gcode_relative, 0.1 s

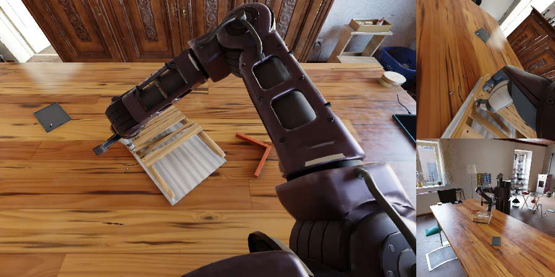R 498 59 100, -4 0 -100, 94 35 -3, 13, tips 12 21 105, 13 57 105, 5 36 62, -9 34 56, -18 33 50. Base. Head -24 53. Camera 119 -31 546, 55 -24 -80, -41 -91 0

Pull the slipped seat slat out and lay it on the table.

G91 G1 X-1.0 Y0.0 Z-1.5 A0.0 B0.0 C0.0 S13.1
